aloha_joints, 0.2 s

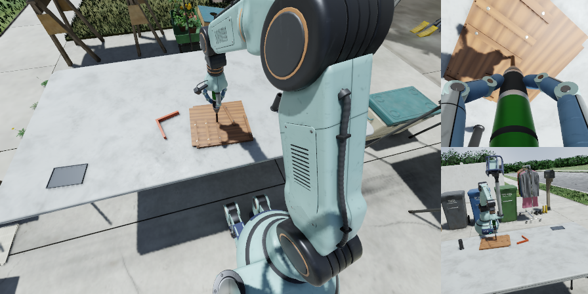R joints -10 24 85 -2 60 11, 520 94 163, 1 1 -100, 100 -1 1, 28, tips 0 -24 146, 18 10 146, -18 11 146. Torso joints 180. Base. Head -14 62. Camera 38 194 650, 46 -11 -88, -24 -97 0
[-0.175, 0.422, 1.480, -0.026, 1.043, 0.201, 0.19, 0.000, -0.024, 0.146, 0.018, 0.010, 0.146, -0.018, 0.011, 0.146, 0.180, 0.000, 0.000, 0.000, -0.245, 1.081]

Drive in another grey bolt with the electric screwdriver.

[-0.169, 0.428, 1.481, -0.017, 1.040, 0.191, 0.09, 0.000, 0.004, 0.130, -0.014, -0.009, 0.121, 0.015, -0.009, 0.120, 0.180, 0.000, 0.000, 0.000, -0.247, 1.079]
